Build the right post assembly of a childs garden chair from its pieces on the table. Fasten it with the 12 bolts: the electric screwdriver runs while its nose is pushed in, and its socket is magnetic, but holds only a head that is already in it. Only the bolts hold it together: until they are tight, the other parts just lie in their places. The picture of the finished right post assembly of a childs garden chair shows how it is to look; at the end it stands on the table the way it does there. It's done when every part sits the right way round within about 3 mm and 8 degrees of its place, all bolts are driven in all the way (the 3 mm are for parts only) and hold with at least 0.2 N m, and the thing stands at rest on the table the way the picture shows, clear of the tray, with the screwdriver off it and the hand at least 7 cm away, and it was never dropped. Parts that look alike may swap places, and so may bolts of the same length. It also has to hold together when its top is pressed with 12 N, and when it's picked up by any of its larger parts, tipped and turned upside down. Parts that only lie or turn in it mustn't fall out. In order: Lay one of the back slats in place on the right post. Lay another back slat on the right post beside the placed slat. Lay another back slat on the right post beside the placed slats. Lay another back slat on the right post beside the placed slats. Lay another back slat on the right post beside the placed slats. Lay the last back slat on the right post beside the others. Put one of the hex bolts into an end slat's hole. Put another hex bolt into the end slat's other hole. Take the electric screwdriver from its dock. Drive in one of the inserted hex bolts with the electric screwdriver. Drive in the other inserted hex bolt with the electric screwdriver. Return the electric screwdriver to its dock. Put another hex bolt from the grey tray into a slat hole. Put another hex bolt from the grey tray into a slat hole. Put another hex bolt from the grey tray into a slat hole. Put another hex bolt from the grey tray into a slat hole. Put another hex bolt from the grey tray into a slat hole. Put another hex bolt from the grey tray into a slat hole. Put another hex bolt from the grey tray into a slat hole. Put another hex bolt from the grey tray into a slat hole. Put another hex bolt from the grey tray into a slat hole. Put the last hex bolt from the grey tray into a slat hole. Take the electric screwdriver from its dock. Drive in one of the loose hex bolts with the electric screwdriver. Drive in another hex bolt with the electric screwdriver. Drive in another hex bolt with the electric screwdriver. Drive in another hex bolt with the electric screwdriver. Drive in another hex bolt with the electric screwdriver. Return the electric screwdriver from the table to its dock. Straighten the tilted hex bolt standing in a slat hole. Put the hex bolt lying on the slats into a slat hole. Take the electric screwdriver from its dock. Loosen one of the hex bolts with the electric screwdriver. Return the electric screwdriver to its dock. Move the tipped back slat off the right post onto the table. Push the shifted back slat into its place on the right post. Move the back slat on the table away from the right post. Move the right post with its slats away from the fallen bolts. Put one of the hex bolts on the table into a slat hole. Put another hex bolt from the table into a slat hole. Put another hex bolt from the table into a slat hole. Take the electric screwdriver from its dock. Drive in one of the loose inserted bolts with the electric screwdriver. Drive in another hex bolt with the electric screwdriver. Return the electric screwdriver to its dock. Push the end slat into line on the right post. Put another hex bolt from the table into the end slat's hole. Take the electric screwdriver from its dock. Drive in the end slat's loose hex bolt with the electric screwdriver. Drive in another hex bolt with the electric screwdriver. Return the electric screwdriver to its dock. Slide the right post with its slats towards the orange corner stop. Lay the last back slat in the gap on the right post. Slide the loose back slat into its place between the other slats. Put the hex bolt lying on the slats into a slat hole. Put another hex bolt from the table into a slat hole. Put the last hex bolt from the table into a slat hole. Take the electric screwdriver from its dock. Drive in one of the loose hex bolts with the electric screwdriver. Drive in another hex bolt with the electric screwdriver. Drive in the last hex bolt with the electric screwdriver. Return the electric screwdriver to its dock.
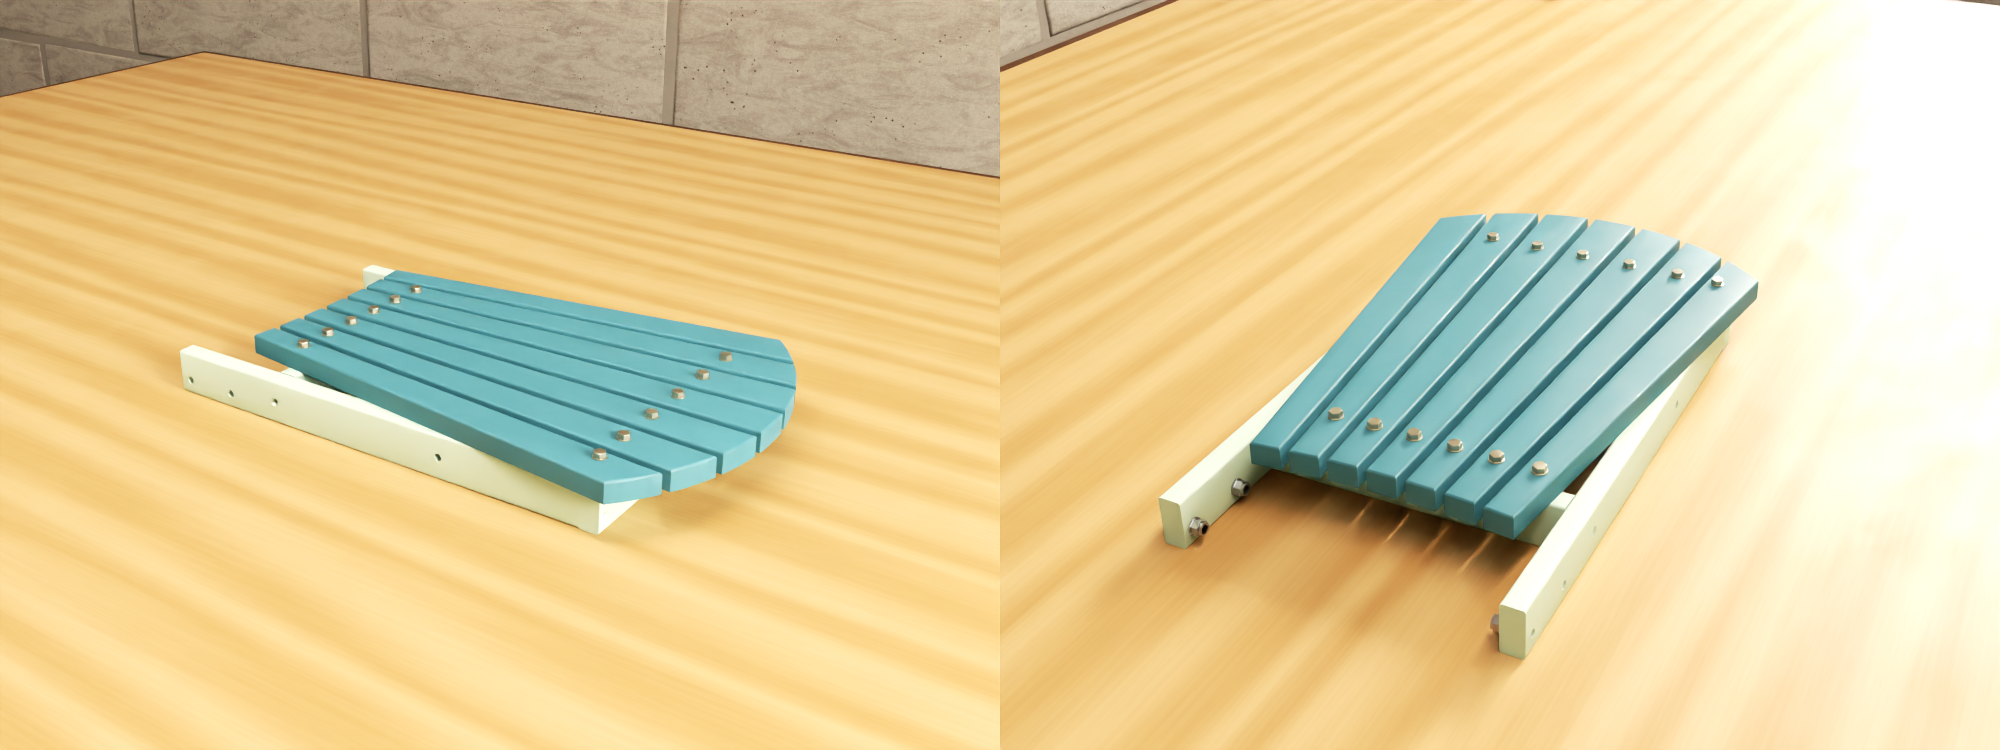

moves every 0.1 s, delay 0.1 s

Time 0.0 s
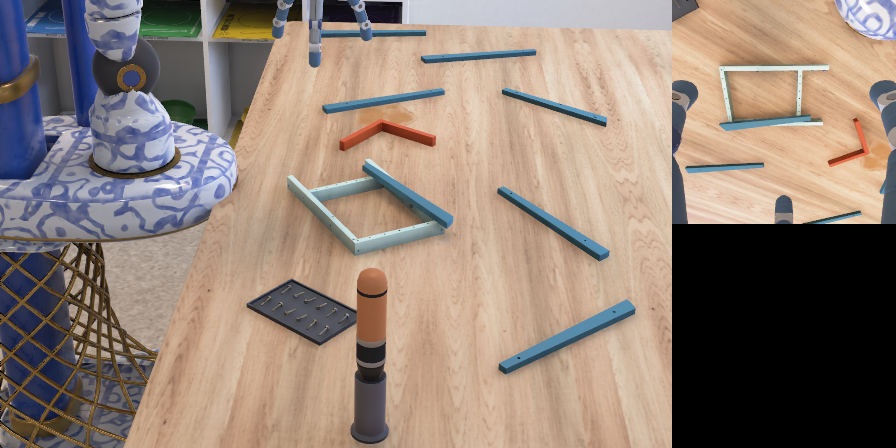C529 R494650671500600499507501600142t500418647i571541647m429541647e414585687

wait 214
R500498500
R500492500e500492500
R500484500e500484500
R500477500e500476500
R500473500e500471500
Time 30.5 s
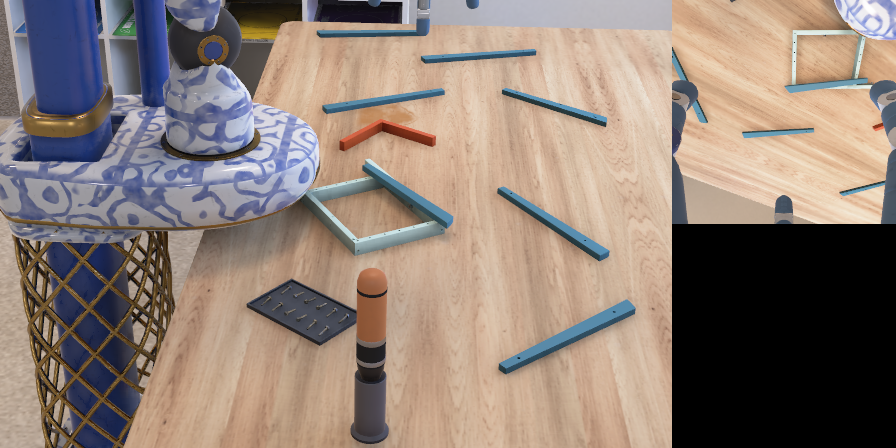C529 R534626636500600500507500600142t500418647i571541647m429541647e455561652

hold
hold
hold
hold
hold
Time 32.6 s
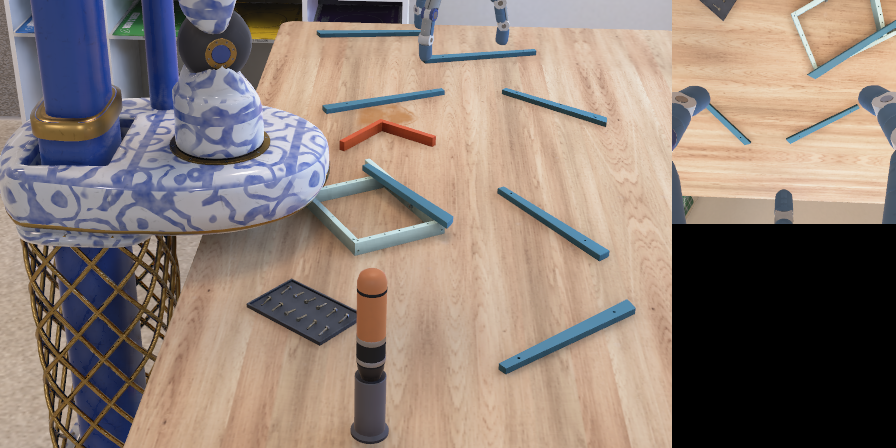C529 R542635627499600500563501578121t500431648i559534649m441534649e468562654

R513518482499538499500t500521500i473485498m527485498
R513519482500538499500t500513498i485492497m515492497
R513519483500538499500t500528492i474485488m526485488
R512519483500538500500i482490491m518490491
R512519482499537500500t500521493i483490491m517490491
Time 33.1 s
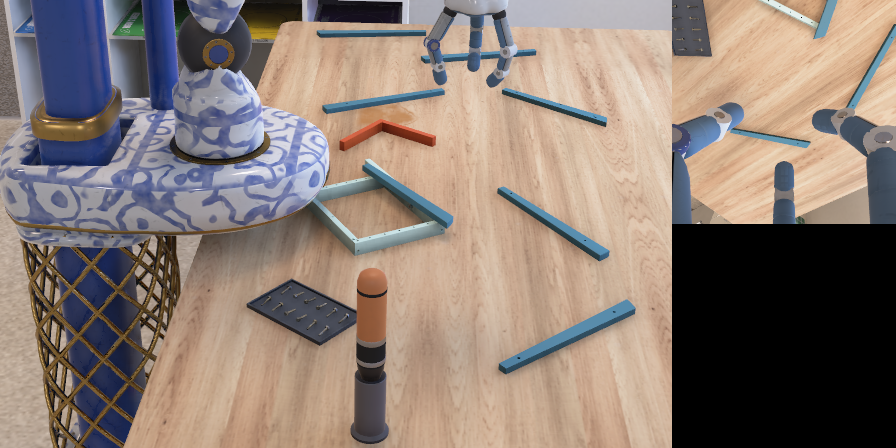C529 R550645618499600500598501520039t500466645i521512643m479512643e481566655

R513519481499537499500t500509497i494497497m506497497e528510503
R514518482499538499500t500500502i504502503m496502503
R513518483500538499500t500489505i516509507m484509507
R513519482500538499500t500487505i518510507m482510507
R513519482500538500500
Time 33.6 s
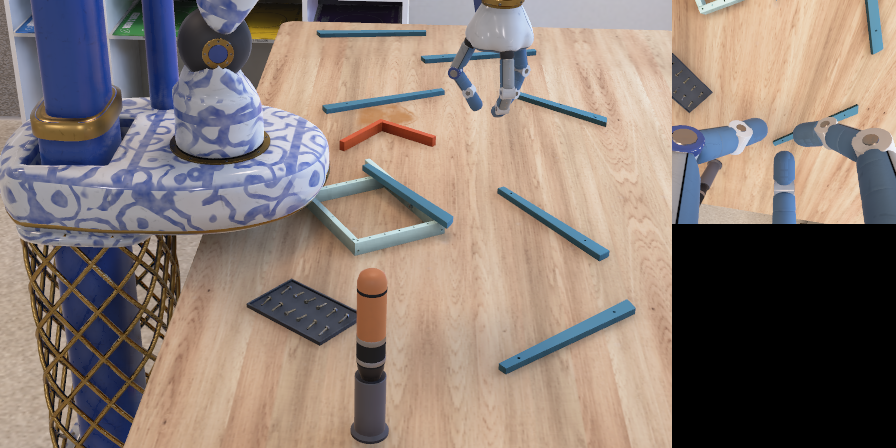C529 R556654610499600501591501459028t500474644i518510642m482510642e493571656

R513519483499538500500
R513519483499538499500i502501501m498501501
R512519482499538499500
R513519482500538499500
R513520482500538500500e526523496
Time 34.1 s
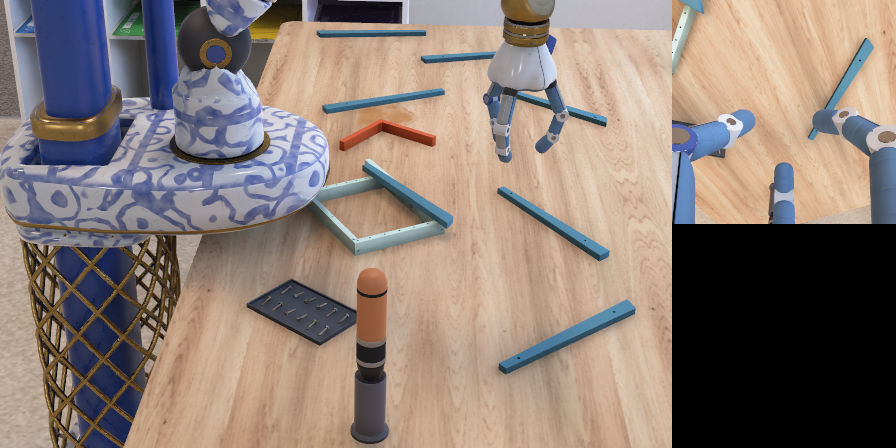C529 R563664601499600501544501410054t500465647i530517647m470517647e507580655

R512519482500537500500
R512519482499537499500
R512519482499538499500
R513519483499538499500
R513520482500538499500
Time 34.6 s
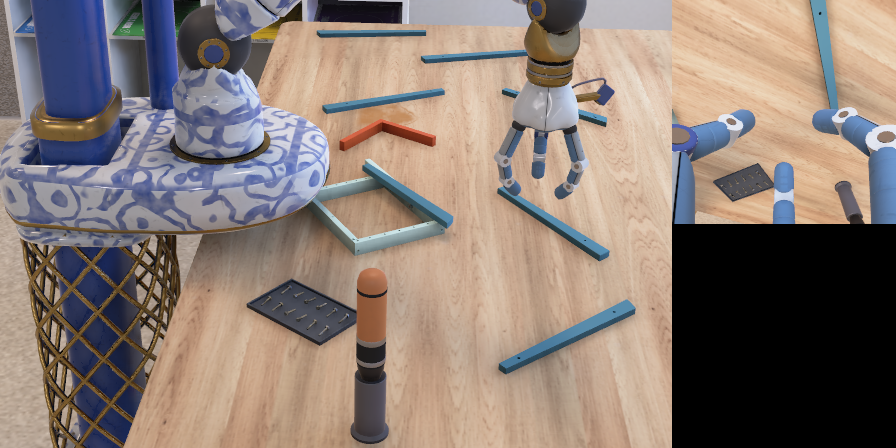C529 R571675591500600501470501404054t500465647i530517647m470517647e522595651

R513519482500538499500
R512519482500538500500e516529488
R513519483499538500500
R513519483499537499500
R512518484500535499500
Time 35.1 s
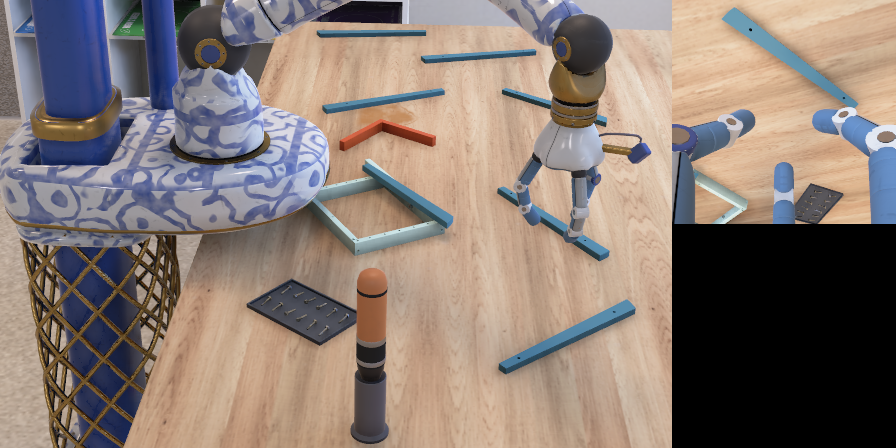C529 R578686583499600501416500445054t500465647i530517647m470517647e530609644

R510516485500531499500
R508513487499526499500
R505508492499518499500
R502504497
R501501500500502500500
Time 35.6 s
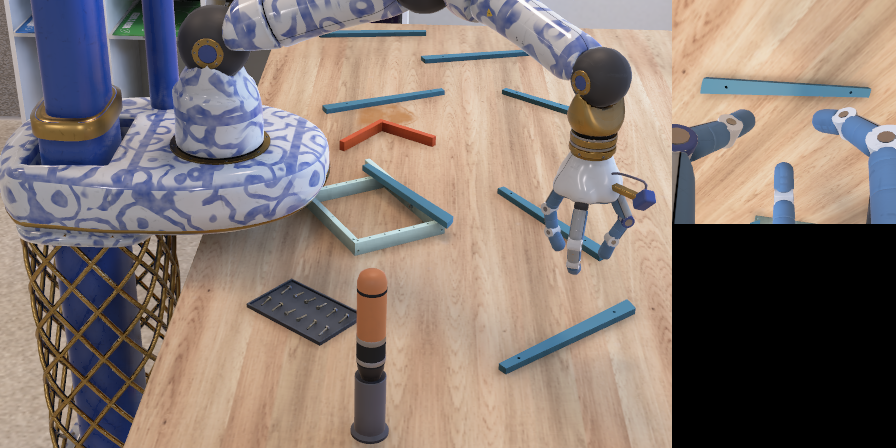C529 R583692577500600500401500488054t500465647i530517647m470517647e532617639

hold
hold
hold
R500499500
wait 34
R500505499
R501514499
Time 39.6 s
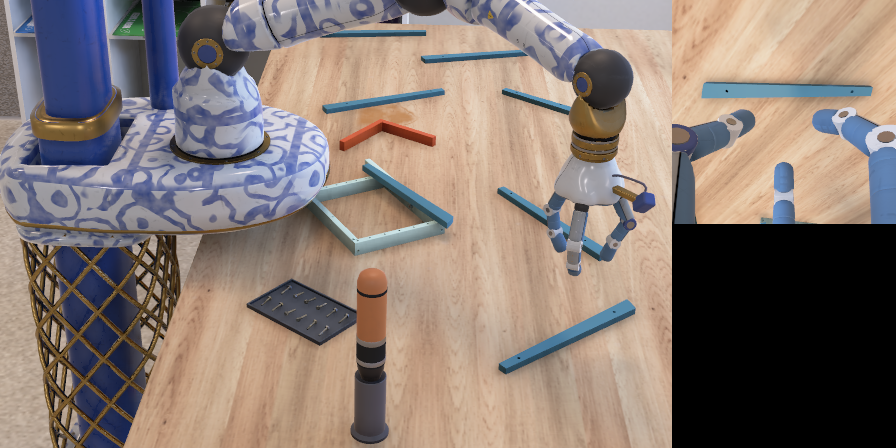C529 R583692577500600500401500488054t500465647i530517647m470517647e532618639

R502523498501501500500
R502531498
R502534498501502500500e505522495
R502536499
R502534499500501500500
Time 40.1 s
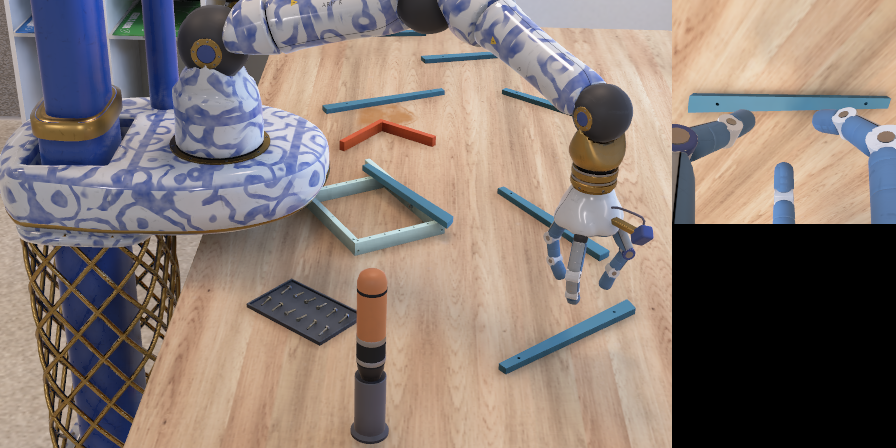C529 R584705576500600502401500490054t500465647i530517647m470517647e534625636

R501530498
R500525499
R500521500
R500516501
R500512500
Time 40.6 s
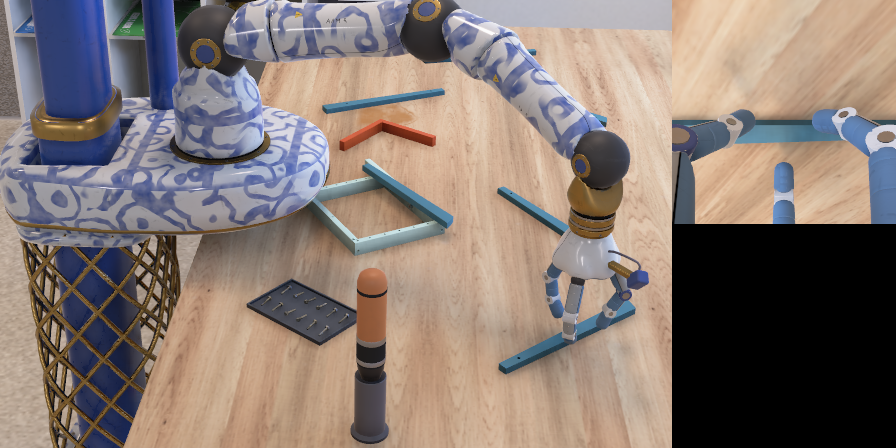C529 R585721576500600502400500491054t500465647i530517647m470517647e535634634

R500508500
hold
R500501500
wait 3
Rt500502500i499499500m502499500
Rt500508500i494496500m507496500
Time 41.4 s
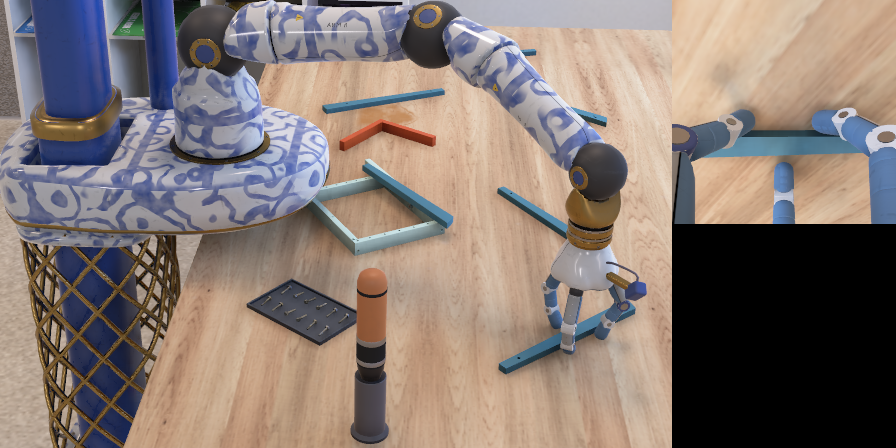C529 R584723576500600501400500491053t500465647i530517646m470517647e535635634

Rt500512500i490494500m511494500
Rt500512500i490494500m511494500
Ri490494500m506496500
Rt500505500i496498500m505497500
Rt500501500i496498500m501499500
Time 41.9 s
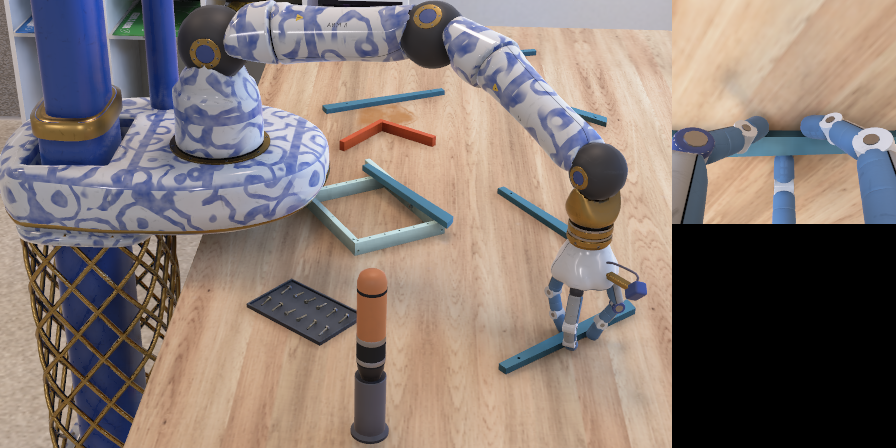C529 R585723576500600501400500491029t500478647i520511647m481511647e535635634

Rt500503499i497499499m505497498
Rt500504498i496498498m506496497
Rt500505498i495498498m507496497
hold
hold
Ri497500499m506496498
hold
hold
Ri496501499
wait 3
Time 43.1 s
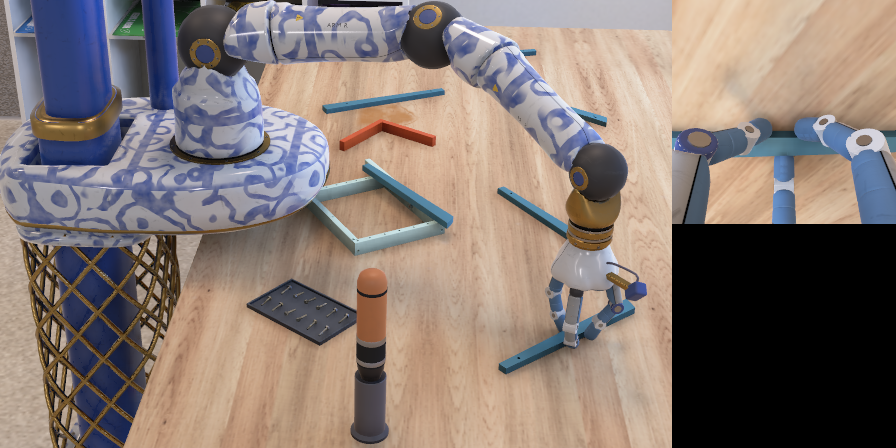C529 R585723576500600502400500491024t500480646i517509646m482511647e535635634

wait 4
R500500500i496501499m506495497
R500499500
R500498500t500503499
R500497500i497499499m506497498
R500495500
R500492500
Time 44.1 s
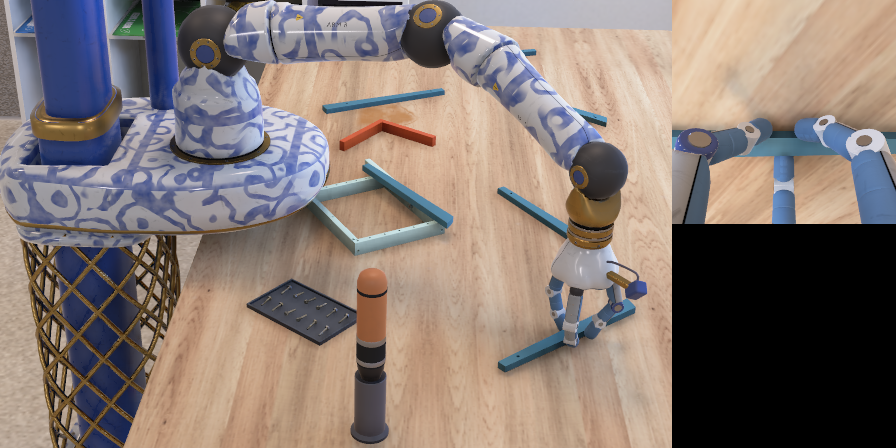C529 R585723576500600502400500491024t500480646i517509646m481511647e535635634

R500486501
R499477503m506496497
R497470507i496500499
R494468517500498500500e501474523
R490472529500492500500
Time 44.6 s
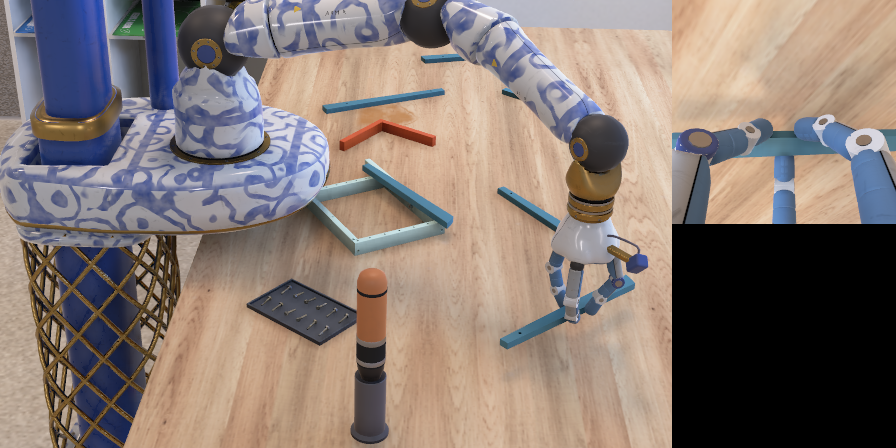C529 R583711579500600501401500490024t500481646i517509646m481511647e535626639

R487481540500481500500
R485489547500470501500
R484495550500465501500
R484497551500464501500
R483498551501464501500e485473535
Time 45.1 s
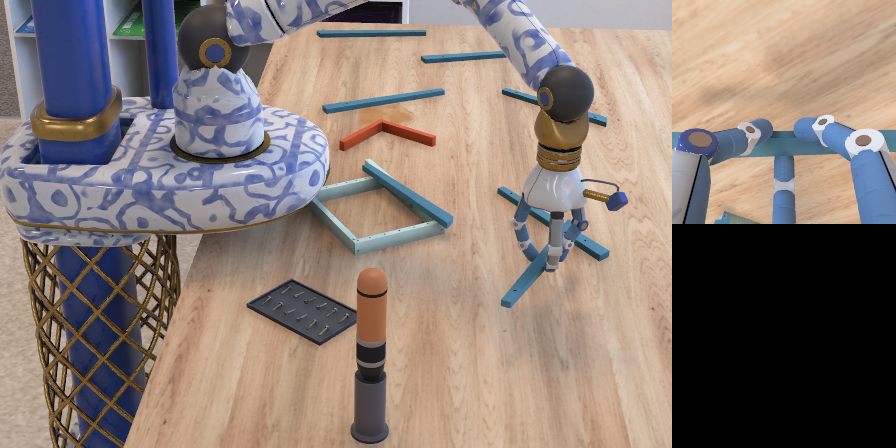C529 R575705599501600501414501449024t500481646i517508646m481511647e532611656

R483498551501464501500
R483498551501465500500
R483497550500465500500
R482498550500464501500i496501499
R482498550500464501500
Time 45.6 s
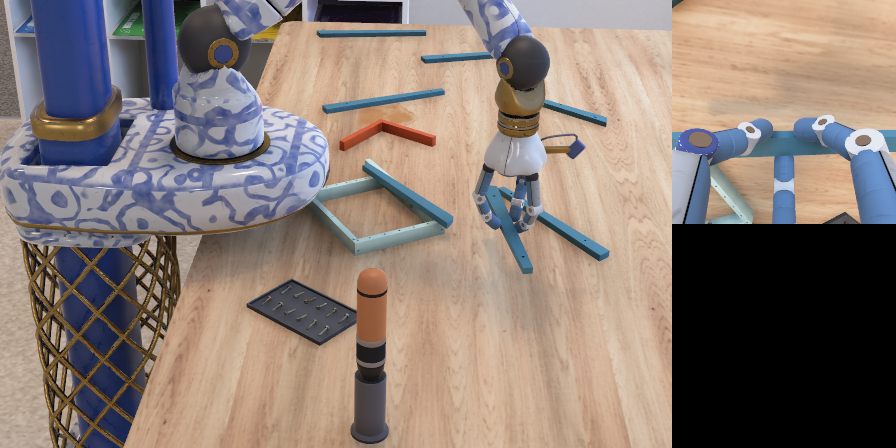C529 R565704624501600501461501408024t500481646i517508646m481511647e521596672

R483497550501465501500
R483497550501465500500e475481518
R484497549500465500500
R484498549500465500500
R485498549500466501500
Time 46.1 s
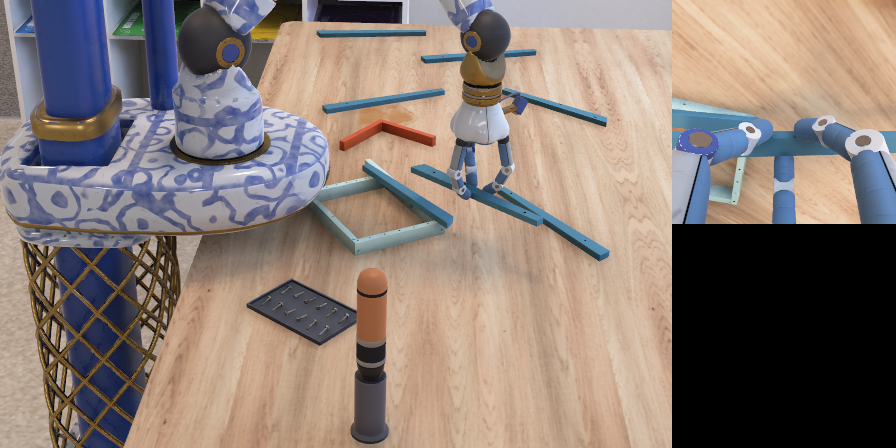C529 R554703652500600501530501405024t500481646i516509646m481511647e504583682

R485498548500467501500
R486497545500469500500
R487497541501472500500
R488498536501475501500
R490498532500478501500
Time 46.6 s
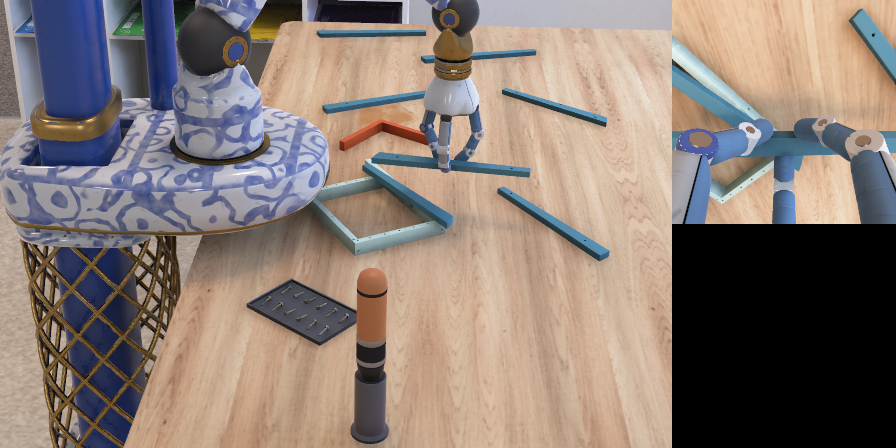C529 R546702674500600501575501434023t500481646i516509646m481511647e494578686

R491498528500481500500
R492498524501484500500
R494499520501487501500
R496499515500490501500
R497499508500494500500
